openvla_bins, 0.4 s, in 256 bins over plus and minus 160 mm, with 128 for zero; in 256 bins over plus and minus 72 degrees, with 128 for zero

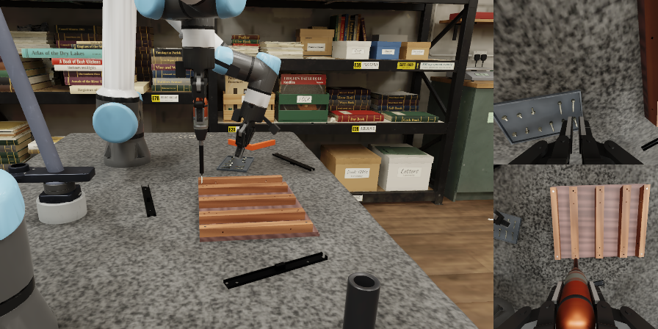R -113 -126 932, -1 96 29, 10 29 -95, 35. L -21 -43 1196, -31 93 22, -27 13 -95, 8. Camera 379, 1 -95 -30

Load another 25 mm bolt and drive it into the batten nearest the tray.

128 128 128 128 129 128 74 128 130 129 131 125 127 27
